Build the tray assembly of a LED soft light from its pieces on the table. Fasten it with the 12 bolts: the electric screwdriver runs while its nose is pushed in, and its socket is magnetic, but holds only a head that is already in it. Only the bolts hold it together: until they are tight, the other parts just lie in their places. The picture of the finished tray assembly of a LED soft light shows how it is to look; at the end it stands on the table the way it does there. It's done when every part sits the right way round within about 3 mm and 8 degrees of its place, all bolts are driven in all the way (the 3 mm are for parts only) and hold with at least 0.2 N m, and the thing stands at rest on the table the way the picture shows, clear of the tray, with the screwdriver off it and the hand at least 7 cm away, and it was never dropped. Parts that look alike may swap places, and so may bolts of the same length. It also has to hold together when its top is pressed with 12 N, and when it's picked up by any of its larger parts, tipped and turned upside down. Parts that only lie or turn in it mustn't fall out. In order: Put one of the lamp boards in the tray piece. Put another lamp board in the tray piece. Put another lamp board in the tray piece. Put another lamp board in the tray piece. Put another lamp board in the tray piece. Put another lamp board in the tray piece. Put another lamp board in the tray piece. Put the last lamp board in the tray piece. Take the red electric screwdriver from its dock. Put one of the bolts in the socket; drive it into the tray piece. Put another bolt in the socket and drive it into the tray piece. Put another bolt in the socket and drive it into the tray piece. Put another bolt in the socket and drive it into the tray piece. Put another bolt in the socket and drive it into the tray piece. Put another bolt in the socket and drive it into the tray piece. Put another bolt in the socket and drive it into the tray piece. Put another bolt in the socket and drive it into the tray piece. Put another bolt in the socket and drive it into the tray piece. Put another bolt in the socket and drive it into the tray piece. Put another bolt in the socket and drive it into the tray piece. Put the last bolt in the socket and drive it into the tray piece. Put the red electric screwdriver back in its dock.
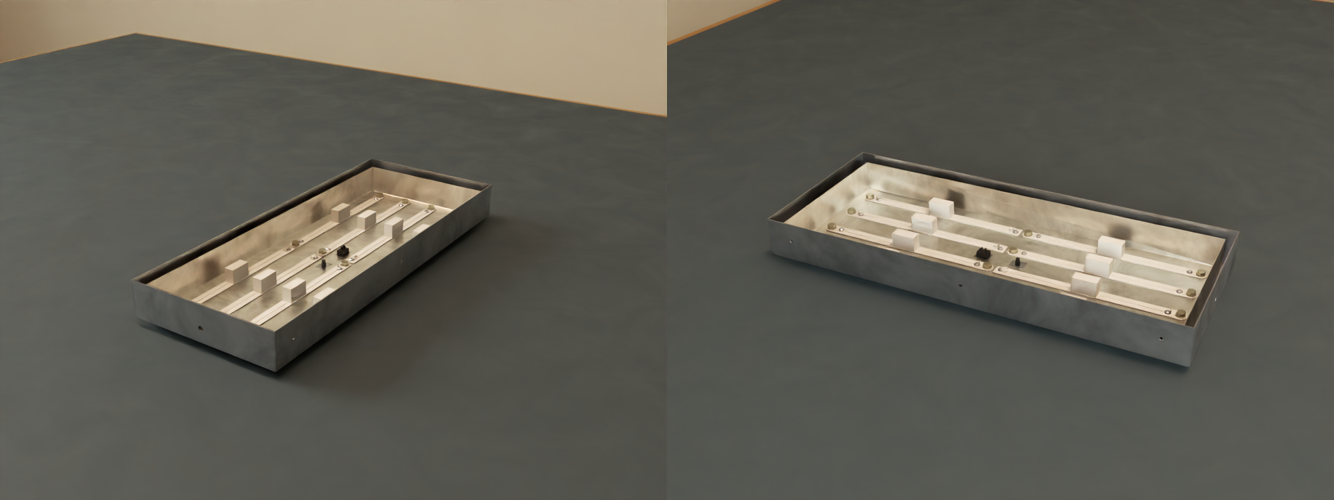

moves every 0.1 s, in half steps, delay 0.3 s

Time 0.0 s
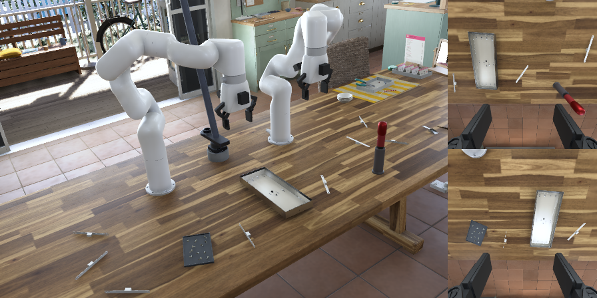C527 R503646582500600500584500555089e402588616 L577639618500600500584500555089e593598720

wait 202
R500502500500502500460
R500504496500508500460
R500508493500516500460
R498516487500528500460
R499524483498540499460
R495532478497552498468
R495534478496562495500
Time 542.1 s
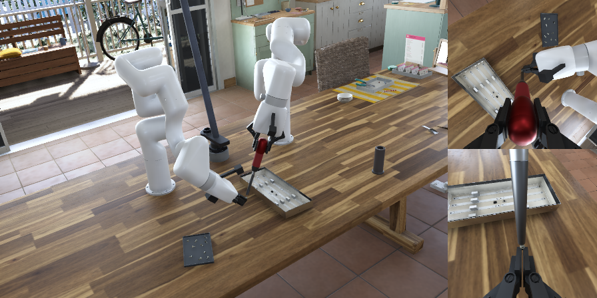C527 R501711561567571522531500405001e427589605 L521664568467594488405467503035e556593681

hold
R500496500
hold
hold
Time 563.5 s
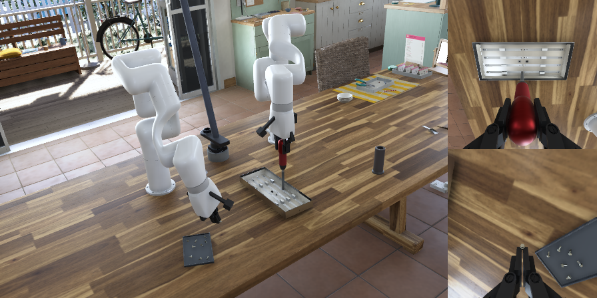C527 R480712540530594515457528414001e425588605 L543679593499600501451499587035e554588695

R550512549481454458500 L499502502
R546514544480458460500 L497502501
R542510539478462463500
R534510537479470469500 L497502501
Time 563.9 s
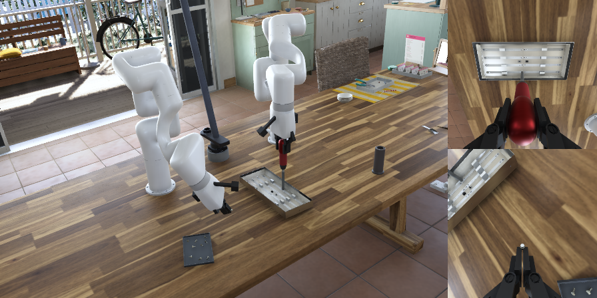C527 R489713551550584519498523403001e426588605 L543679594498600500451499587035e554588696

R528506526484478476500
R518506520490486485500
R509502508493494491500
R502500504
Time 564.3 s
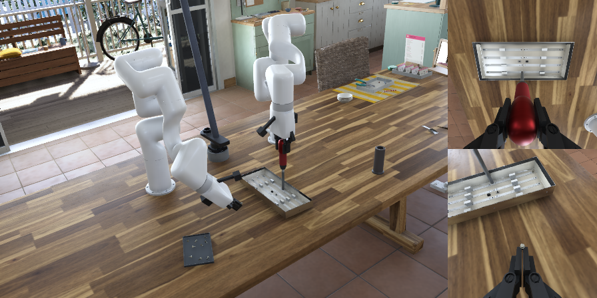C527 R498715560565573522527505404001e428589602 L543679594498600500451499587035e554588696

hold
hold
hold
hold
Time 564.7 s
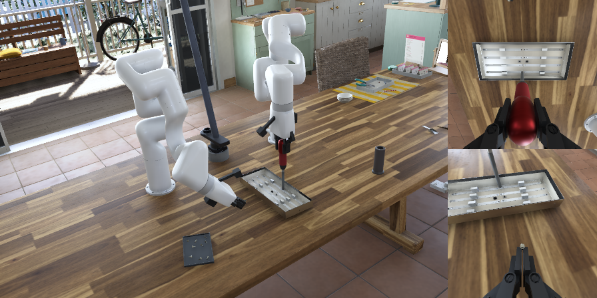C527 R500715562568570522531500405001e428590602 L543679594499600500451499587035e554588696

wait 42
L499506502
L499508502
L499508502
L499508502
L499510502
hold
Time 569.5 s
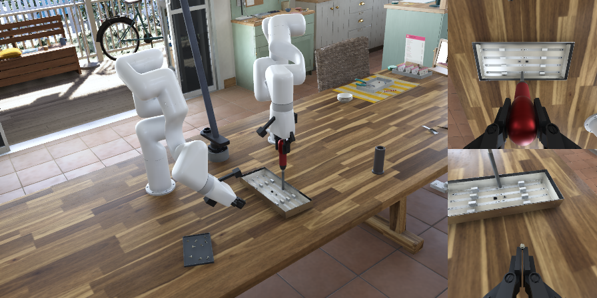C527 R500715561568570522531500405001e428590602 L543679594499600500451499587035e554588696

hold
hold
hold
hold
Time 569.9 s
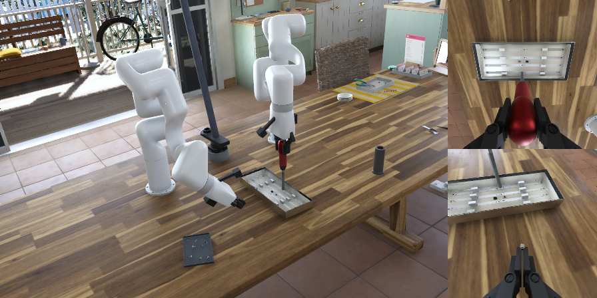C527 R500715561568570522531500405001e428590602 L543679594499600500451499587035e554588696

L498508503
hold
L499508502
hold
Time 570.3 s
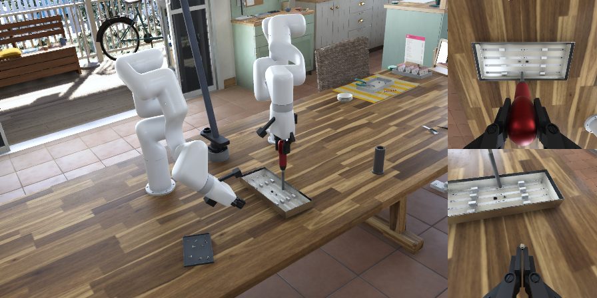C527 R500715561568570522531500405001e428590602 L543679594499600500451499587035e554588696

hold
hold
hold
hold
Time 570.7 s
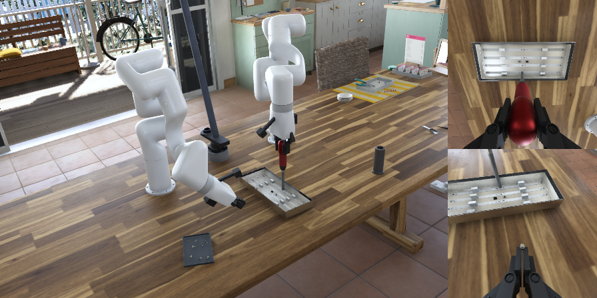C527 R500715561568570522531500405001e428590602 L543679594499600500451499587035e554588696

hold
hold
L499508502
hold
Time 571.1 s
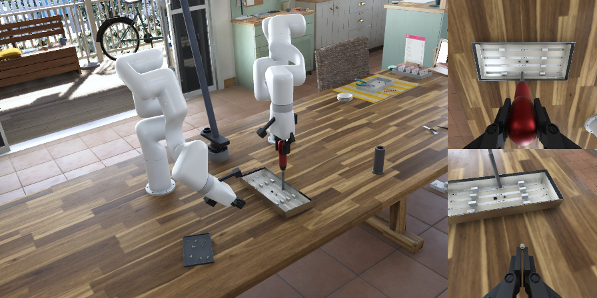C527 R500715561568570522531500405001e428590602 L543680594499600500451499587035e554588696

hold
hold
hold
hold
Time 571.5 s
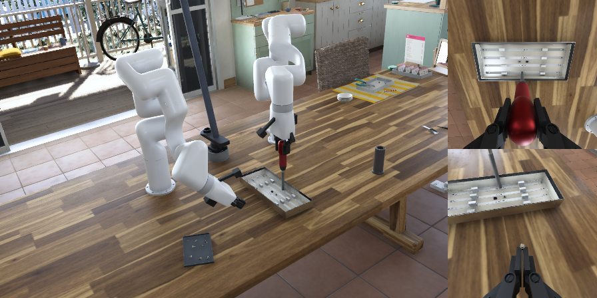C527 R500715561568570522531500405001e428590602 L543680594499600500451499587035e554588695

L499508502
hold
hold
hold
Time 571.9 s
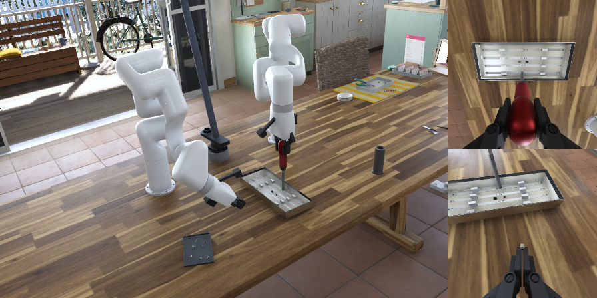C527 R500715561568570522531500405001e428590602 L543680594499600500451499587035e554588695

hold
hold
L499508502
hold
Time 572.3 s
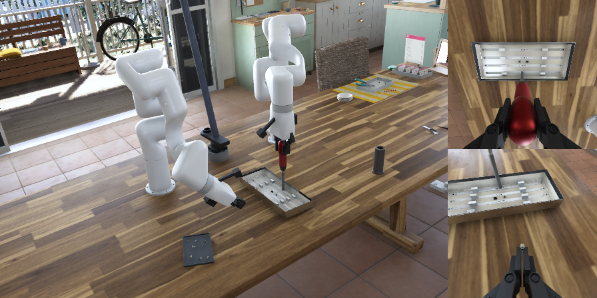C527 R500715561568570522531500405001e428590602 L543680594499600500451499587035e554588695

hold
hold
hold
hold
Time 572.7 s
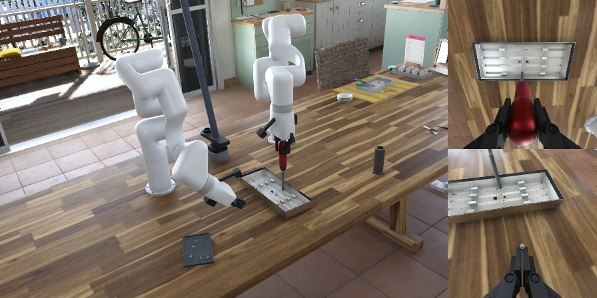C527 R500715561568570522531500405001e428590602 L543680593499600500451499587035e554588695

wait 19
L501506503
L499502502
L498498503500500500500
L494496510495500497500
L488498521489500496500
L480502533483500490500
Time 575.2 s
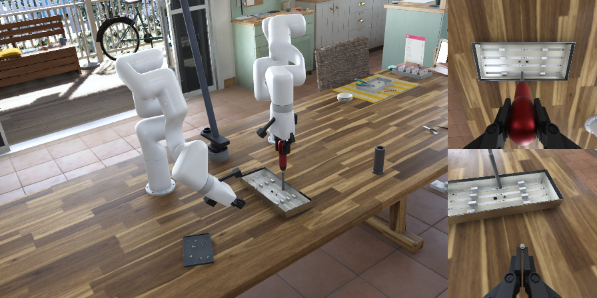C527 R500715561568570522531500405001e428590602 L543679594499600500451499587035e554588696

L475504541478500487500
L474508547472500485500
L477510547473500486500
L475510541478500487500
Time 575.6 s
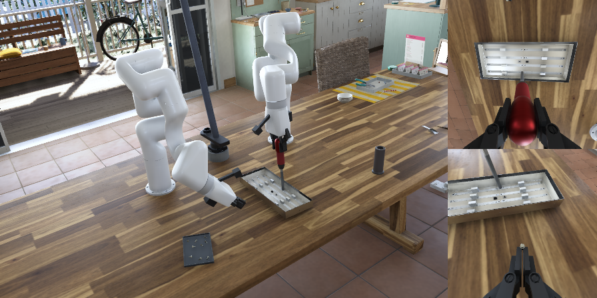C527 R500715561568570522531500405001e428590602 L539680600507599486452516586035e550587709

L480506533483500490500
L487498522491500495500
L489484514499500497500
L490468513
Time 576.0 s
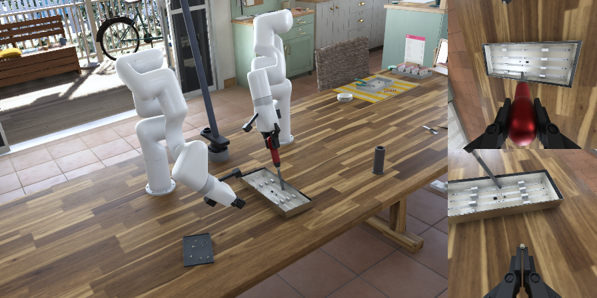C527 R500715561568570522531500405001e428590602 L535682609517592466454538580035e546589726

L491460515
L492456514
L493464512
L494478506
